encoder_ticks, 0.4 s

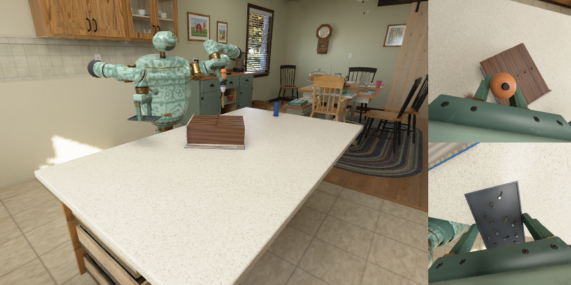R joints 115 37 -104 89 -111 101 -36, 568 -202 927, 0 0 -100, 82 -57 0, 96. L joints 140 52 -103 116 125 -114 124, 526 268 1097, 46 21 -86, 43 -90 0, 35. Torso joints 233. Base. Camera 1849 -325 1240, -87 35 -35, 37 93 0
3356,2464,870,3060,781,3197,1641,96,3636,2635,880,3365,3468,746,3455,35,233,0,0,2048

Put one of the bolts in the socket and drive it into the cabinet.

3359,2464,870,3060,781,3200,1639,80,3638,2635,881,3366,3469,746,3456,0,234,3,-8,2030
